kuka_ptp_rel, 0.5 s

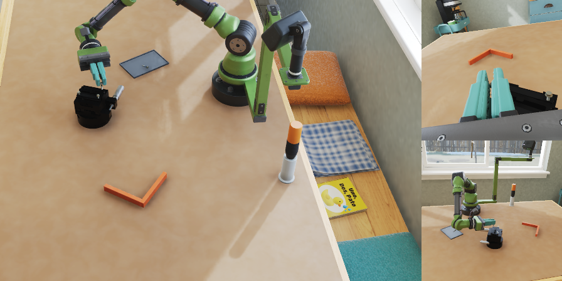R joints 23 55 13 81 18 118 3, 446 86 145, -20 97 -13, 98 20 1, 8. Camera 364 1585 1354, -13 -70 -70, -99 14 4

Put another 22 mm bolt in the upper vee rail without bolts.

PTP_REL {A1 0.05, A2 0.67, A3 0.07, A4 -0.37, A5 -0.05, A6 -0.21, A7 -0.44}
GRIP(0.4)
